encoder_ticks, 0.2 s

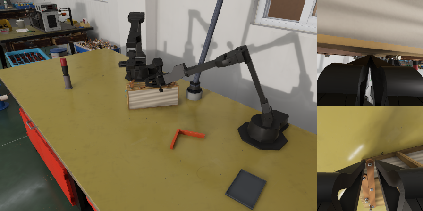R joints 47 0 108 0 71 -2, 298 -216 132, 2 2 -100, -76 65 0, 18. L joints 59 29 87 76 43 -99, 245 -104 136, -26 -85 -46, 96 -29 -1, 0. Camera 1002 781 664, -58 -64 -50, -74 67 1
2581,2044,3281,2049,2851,2020,18,2722,2378,3036,2915,2534,927,0

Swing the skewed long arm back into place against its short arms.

2581,2046,3283,2049,2848,2020,18,2722,2378,3036,2915,2534,927,0
